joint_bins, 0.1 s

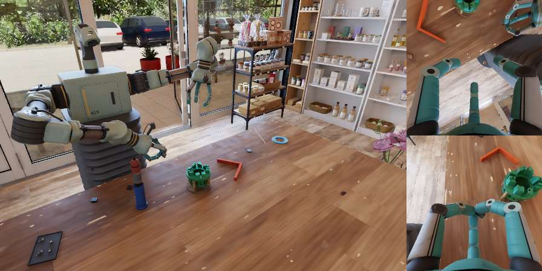R joints 95 15 -114 120 -145 28 -16, 381 153 891, 7 77 -63, 83 -39 -39, 4, tips 0 -7 132, 11 4 133, -10 4 133. L joints 111 73 -78 110 -113 138 -92, 367 360 1087, 0 -24 -97, 6 -97 23, 67, tips 0 49 149, 33 -19 148, -33 -19 148. Torso joints 306. Base. Camera 1252 -254 1460, -72 52 -46, 59 81 -1

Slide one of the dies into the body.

130 136 131 130 137 117 101 0 128 128 128 128 128 128 128 128 128 116 129 132 123 153 102 141 101 128 130 128 133 125 128 123 125 128 119 128 128 128
